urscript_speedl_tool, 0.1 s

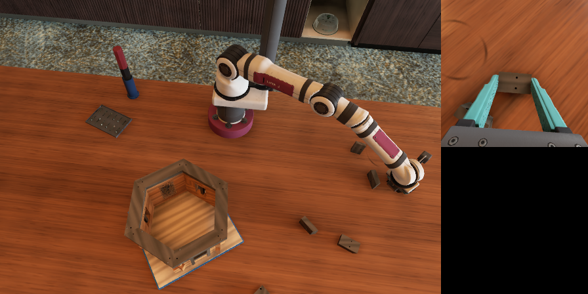R 592 920 435, 42 87 27, 54 1 -84, 54. Camera 936, 0 85 53, 100 0 0

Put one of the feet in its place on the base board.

speedl(in_tool([0.025, 0.000, -0.043, 0.03, 0.00, -0.03]), a=5)
rq_move(112)
